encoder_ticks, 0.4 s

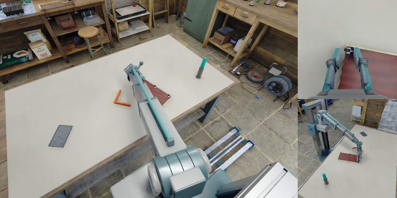R joints 15 75 138 134 -32 -54 61, 800 -296 40, 27 -52 -81, -88 -48 1, 30. Torso joints 680. Base. Camera 18 130 902, 51 -33 -79, -54 -84 0
2214,2906,138,134,1685,1438,2743,30,680,0,0,2048

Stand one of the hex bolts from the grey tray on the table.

2214,2914,137,133,1688,1431,2738,30,680,0,0,2048
